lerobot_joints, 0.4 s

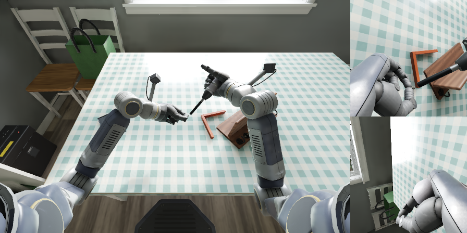R joints 38 28 -44 115 30 -61 135, 571 -113 270, 65 74 18, 57 -32 -76, 0, tips 16 22 124, 21 27 114, 6 39 74, -10 38 73, -22 37 72. L joints 30 33 -56 106 54 -78 86, 437 -51 143, -25 -89 -37, -79 -3 61, 0, tips 18 -38 106, 19 -51 108, 7 -44 66, -10 -41 59, -22 -41 54. Torso joints 504. Base. Head 0 53. Camera 108 0 597, 60 0 -80, 0 -100 0
{"right_j1.pos": 38.3, "right_j2.pos": 27.7, "right_j3.pos": -43.5, "right_j4.pos": 115.5, "right_j5.pos": 30.3, "right_j6.pos": -61.4, "right_j7.pos": 135.2, "right_grip.pos": 0, "right_thumb_x.pos": 15.5, "right_thumb_y.pos": 21.5, "right_thumb_z.pos": 124.1, "right_index_x.pos": 21.2, "right_index_y.pos": 26.9, "right_index_z.pos": 113.7, "right_middle_x.pos": 6.5, "right_middle_y.pos": 39.2, "right_middle_z.pos": 74.1, "right_ring_x.pos": -9.7, "right_ring_y.pos": 37.9, "right_ring_z.pos": 73.4, "right_little_x.pos": -21.9, "right_little_y.pos": 36.7, "right_little_z.pos": 72.2, "left_j1.pos": 30.4, "left_j2.pos": 33.5, "left_j3.pos": -56.5, "left_j4.pos": 106.0, "left_j5.pos": 54.2, "left_j6.pos": -77.8, "left_j7.pos": 86.1, "left_grip.pos": 0, "left_thumb_x.pos": 18.0, "left_thumb_y.pos": -38.3, "left_thumb_z.pos": 105.8, "left_index_x.pos": 19.2, "left_index_y.pos": -51.0, "left_index_z.pos": 107.7, "left_middle_x.pos": 6.5, "left_middle_y.pos": -44.0, "left_middle_z.pos": 66.2, "left_ring_x.pos": -9.7, "left_ring_y.pos": -41.5, "left_ring_z.pos": 59.2, "left_little_x.pos": -21.5, "left_little_y.pos": -40.6, "left_little_z.pos": 53.9, "t1.pos": 504.2, "forward.pos": 0.0, "left.pos": 0.0, "turn_left.pos": 0.0, "pan.pos": 0.0, "tilt.pos": 53.0}

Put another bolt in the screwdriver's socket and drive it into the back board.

{"right_j1.pos": 39.1, "right_j2.pos": 25.7, "right_j3.pos": -43.9, "right_j4.pos": 116.0, "right_j5.pos": 32.4, "right_j6.pos": -59.5, "right_j7.pos": 132.6, "right_grip.pos": 0, "right_thumb_x.pos": 23.7, "right_thumb_y.pos": 48.5, "right_thumb_z.pos": 116.1, "right_index_x.pos": 24.2, "right_index_y.pos": 12.7, "right_index_z.pos": 100.7, "right_middle_x.pos": 6.5, "right_middle_y.pos": 40.2, "right_middle_z.pos": 69.8, "right_ring_x.pos": -9.9, "right_ring_y.pos": 40.1, "right_ring_z.pos": 66.3, "right_little_x.pos": -21.1, "right_little_y.pos": 39.3, "right_little_z.pos": 59.6, "left_j1.pos": 30.4, "left_j2.pos": 33.4, "left_j3.pos": -56.5, "left_j4.pos": 106.1, "left_j5.pos": 54.2, "left_j6.pos": -77.8, "left_j7.pos": 86.1, "left_grip.pos": 0, "left_thumb_x.pos": 17.8, "left_thumb_y.pos": -41.0, "left_thumb_z.pos": 104.5, "left_index_x.pos": 19.1, "left_index_y.pos": -48.9, "left_index_z.pos": 105.5, "left_middle_x.pos": 6.5, "left_middle_y.pos": -44.0, "left_middle_z.pos": 66.1, "left_ring_x.pos": -9.7, "left_ring_y.pos": -41.6, "left_ring_z.pos": 59.0, "left_little_x.pos": -20.9, "left_little_y.pos": -40.2, "left_little_z.pos": 54.2, "t1.pos": 504.3, "forward.pos": 0.0, "left.pos": 0.0, "turn_left.pos": 0.0, "pan.pos": 0.0, "tilt.pos": 53.0}
